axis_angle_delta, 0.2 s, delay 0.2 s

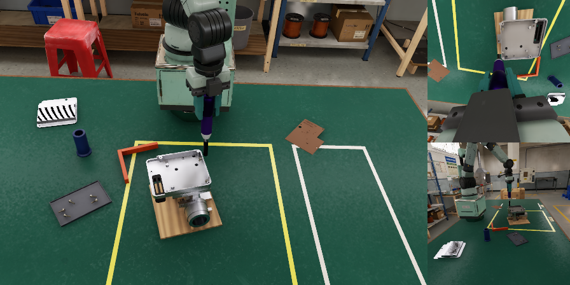R 379 36 288, 2 1 -100, 37 -93 -1, 34. Camera 1090 14 869, -72 4 -70, 1 100 5

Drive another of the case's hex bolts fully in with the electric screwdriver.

position: 0.0 -0.3 0.1; gripper: 2.6
